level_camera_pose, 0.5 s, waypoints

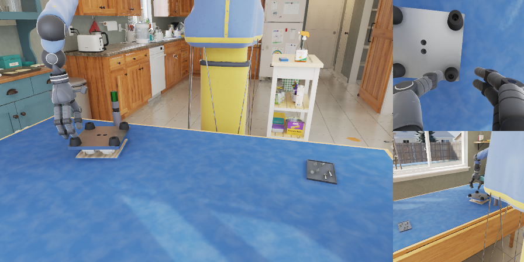R -466 389 979, 11 99 -2, 3 -2 -100, 68, tips 0 -46 176, 15 44 178, -15 45 178. Base. Camera 522, 0 38 93, 100 0 0
R384597495511599498503498400068t500500500i500500500m500500500 B500500500

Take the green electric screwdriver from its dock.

R370596521552585490493493401076t500496500i500504500m500504500 B500500501
